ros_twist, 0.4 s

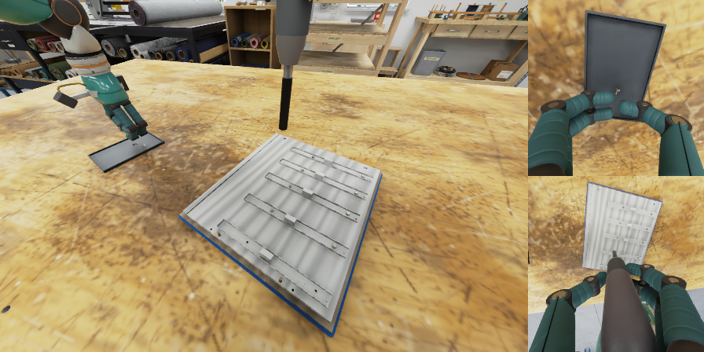R 397 54 291, -1 -5 -100, -9 -99 5, 21, tips 0 -18 143, 12 21 145, -12 18 146. L 481 449 28, 0 0 -100, 29 96 0, 5, tips 0 12 129, 12 -10 130, -12 -11 130. Base. Head 15 45. Camera 187 21 277, 68 18 -71, 26 -97 0

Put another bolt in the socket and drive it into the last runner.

right_twist: {linear: {x: 0.000, y: 0.000, z: 0.000}, angular: {x: 0.00, y: 0.00, z: 0.00}}
right_gripper: {position: 0.006}
right_thumb: {thumb_x: 0.000, thumb_y: 0.000, thumb_z: 0.000}
right_index: {index_x: 0.000, index_y: 0.000, index_z: 0.000}
right_middle: {middle_x: 0.000, middle_y: 0.000, middle_z: 0.000}
left_twist: {linear: {x: -0.003, y: 0.001, z: -0.028}, angular: {x: 0.00, y: 0.00, z: 0.00}}
left_gripper: {position: 0.007}
left_thumb: {thumb_x: 0.000, thumb_y: 0.000, thumb_z: 0.000}
left_index: {index_x: 0.000, index_y: -0.002, index_z: 0.000}
left_middle: {middle_x: 0.000, middle_y: 0.000, middle_z: 0.000}
cmd_vel: {linear: {x: 0.000, y: 0.000}, angular: {z: 0.000}}
head: {pan: 0.00, tilt: 0.00}
